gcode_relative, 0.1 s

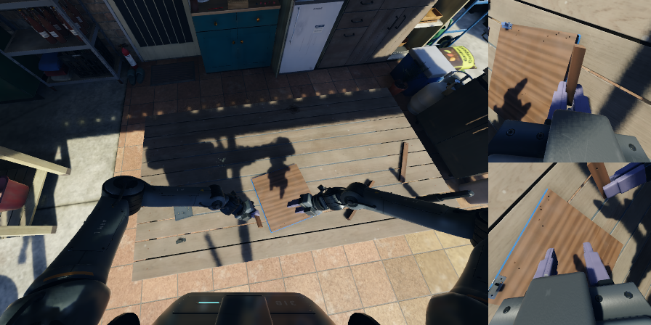R 298 -240 133, -7 53 -85, 45 77 45, 44. L 271 -57 86, -13 -58 -80, -40 77 -49, 13. Base. Head 0 69. Camera 216 0 943, 36 0 -93, 0 -100 0

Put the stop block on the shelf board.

T1 G91 G1 X1.3 Y18.3 Z6.0 A4.1 B1.1 C5.8 S43.8
T2 G91 G1 X8.4 Y-8.0 Z0.7 A-3.2 B0.6 C-0.4 S0.5
